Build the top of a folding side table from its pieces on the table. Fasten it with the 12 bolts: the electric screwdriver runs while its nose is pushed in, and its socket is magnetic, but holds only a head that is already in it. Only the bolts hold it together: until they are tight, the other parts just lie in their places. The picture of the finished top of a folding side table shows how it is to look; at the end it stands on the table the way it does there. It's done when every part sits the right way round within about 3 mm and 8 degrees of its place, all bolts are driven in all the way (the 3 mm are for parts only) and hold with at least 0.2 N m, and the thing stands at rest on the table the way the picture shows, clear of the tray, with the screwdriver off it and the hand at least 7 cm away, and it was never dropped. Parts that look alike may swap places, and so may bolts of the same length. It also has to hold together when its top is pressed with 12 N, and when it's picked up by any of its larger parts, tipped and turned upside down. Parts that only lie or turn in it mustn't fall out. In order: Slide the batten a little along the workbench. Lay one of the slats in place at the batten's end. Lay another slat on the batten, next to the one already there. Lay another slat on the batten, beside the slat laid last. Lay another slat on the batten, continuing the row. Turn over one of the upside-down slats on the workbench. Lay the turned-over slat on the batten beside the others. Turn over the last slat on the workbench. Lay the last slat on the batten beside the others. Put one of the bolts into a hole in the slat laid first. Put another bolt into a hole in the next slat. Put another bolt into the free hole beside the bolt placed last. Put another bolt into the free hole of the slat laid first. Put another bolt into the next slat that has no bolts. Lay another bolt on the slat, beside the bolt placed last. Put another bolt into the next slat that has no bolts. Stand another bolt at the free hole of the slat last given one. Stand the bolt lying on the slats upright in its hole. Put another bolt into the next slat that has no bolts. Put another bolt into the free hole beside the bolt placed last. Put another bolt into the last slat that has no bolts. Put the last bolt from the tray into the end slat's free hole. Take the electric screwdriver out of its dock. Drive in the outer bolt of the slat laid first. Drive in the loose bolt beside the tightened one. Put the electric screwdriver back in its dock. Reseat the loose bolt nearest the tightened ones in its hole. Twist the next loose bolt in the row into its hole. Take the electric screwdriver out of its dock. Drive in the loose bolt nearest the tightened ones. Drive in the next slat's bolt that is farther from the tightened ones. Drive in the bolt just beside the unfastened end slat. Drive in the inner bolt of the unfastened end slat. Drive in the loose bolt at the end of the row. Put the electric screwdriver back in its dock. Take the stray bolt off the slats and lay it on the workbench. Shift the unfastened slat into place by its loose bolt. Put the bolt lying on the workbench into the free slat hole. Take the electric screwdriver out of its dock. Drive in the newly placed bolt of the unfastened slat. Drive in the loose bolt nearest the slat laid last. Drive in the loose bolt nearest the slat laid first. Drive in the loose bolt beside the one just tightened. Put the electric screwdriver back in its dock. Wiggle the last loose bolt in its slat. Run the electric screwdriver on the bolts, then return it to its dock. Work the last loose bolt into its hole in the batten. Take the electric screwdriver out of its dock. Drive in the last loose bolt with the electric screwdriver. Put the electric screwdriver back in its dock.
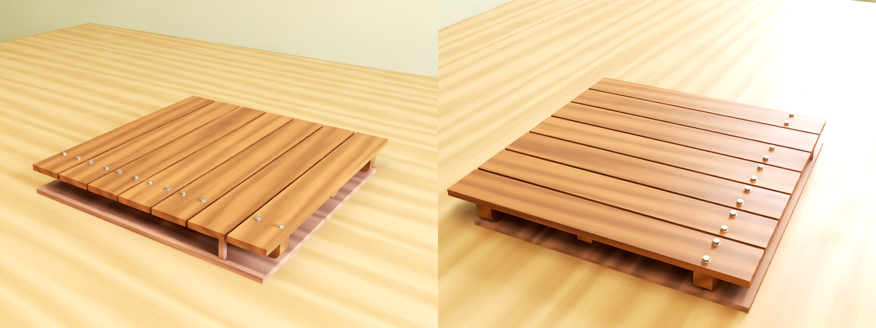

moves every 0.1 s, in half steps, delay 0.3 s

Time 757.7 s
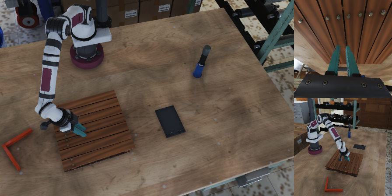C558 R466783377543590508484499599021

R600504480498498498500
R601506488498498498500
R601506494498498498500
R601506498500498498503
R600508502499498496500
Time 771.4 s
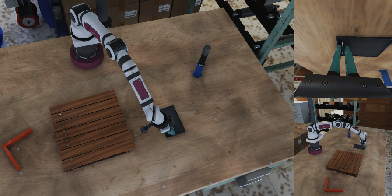C558 R558796389545588514474498596011

hold
hold
R500502500500500500490
hold
hold
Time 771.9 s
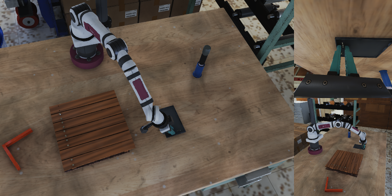C558 R558797390545588514473498596010

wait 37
R498500500
R498496502
R501492504500496500500
R500488510500488500500
R499486518500480500500
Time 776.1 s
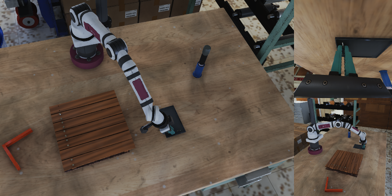C558 R558797390545588514473498596006

R499484529500468500500
R499484537500458502500
R494488544500450502500
R492494548502444500500
R491498552502442500500
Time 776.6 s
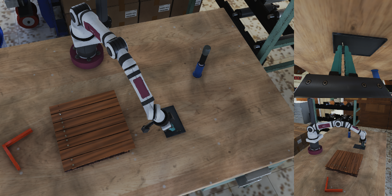C558 R558793395541588522455499589006

R489500553500442500500
R487504549502442500500
R486508545502444502500
R489512541502452502500
R490514532502462500500
